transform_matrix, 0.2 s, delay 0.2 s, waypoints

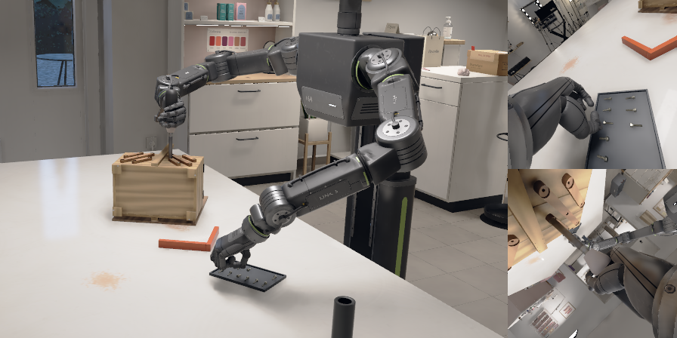R 529 -160 276, 79 59 -16, -61 76 -22, 0, tips 14 41 101, 17 46 104, 5 30 99, -11 39 103, -23 39 90. L 533 275 25, -11 -20 -97, -88 47 0, 3, tips 15 -28 90, 15 -51 91, 6 -37 62, -9 -34 55, -18 -33 50. Base. Camera 1152 1484 622, -47 -84 -26, -88 48 4
right matrix: 0.011 -0.614 0.790 0.529 -0.269 0.759 0.593 -0.160 -0.963 -0.219 -0.157 0.276; gripper: 0.000; thumb: 0.014 0.041 0.101; index: 0.017 0.046 0.104; middle: 0.005 0.030 0.099; ring: -0.011 0.039 0.103; little: -0.023 0.039 0.090
left matrix: -0.455 -0.884 -0.105 0.533 -0.861 0.467 -0.200 0.275 0.226 0.000 -0.974 0.025; gripper: 0.003; thumb: 0.015 -0.028 0.090; index: 0.015 -0.051 0.091; middle: 0.006 -0.037 0.062; ring: -0.009 -0.034 0.055; little: -0.018 -0.033 0.050
base: 0.000 0.000 0.000

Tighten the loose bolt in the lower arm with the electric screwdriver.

right matrix: 0.010 -0.615 0.789 0.529 -0.257 0.761 0.596 -0.161 -0.966 -0.208 -0.150 0.273; thumb: 0.017 0.055 0.094; index: 0.017 0.028 0.094; middle: 0.004 0.031 0.099; little: -0.022 0.037 0.090
left matrix: -0.455 -0.884 -0.106 0.534 -0.861 0.467 -0.200 0.275 0.226 0.000 -0.974 0.024; gripper: 0.004; middle: 0.006 -0.037 0.061; little: -0.018 -0.033 0.049
